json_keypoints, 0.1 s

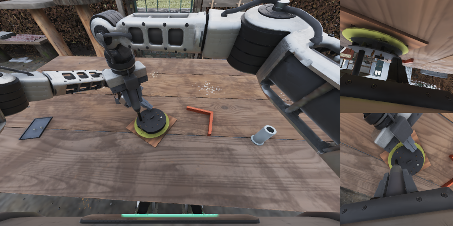R 410 126 163, 1 0 -100, 58 -81 0, 31. L 479 96 53, -28 -78 -56, 94 -34 0, 0. Base. Head 0 50. Camera 115 -1 443, 64 0 -77, 0 -100 0
{"right": {"points": [408.9, 125.6, 282.6, 394.9, 146.8, 162.6, 424.6, 105.2, 162.7]}, "left": {"points": [512.5, 189.1, 120.8, 488.6, 92.3, 53.4, 469.7, 99.0, 53.4]}, "base": [0.0, 0.0, 0.000], "head": [0.000, 0.874]}

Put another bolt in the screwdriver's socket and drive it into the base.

{"right": {"points": [410.1, 126.0, 274.8, 398.8, 142.8, 154.8, 422.7, 109.3, 154.9]}, "left": {"points": [511.7, 188.8, 112.8, 489.7, 92.5, 43.5, 466.4, 100.9, 43.7]}, "base": [0.0, 0.1, 0.000], "head": [-0.001, 0.872]}
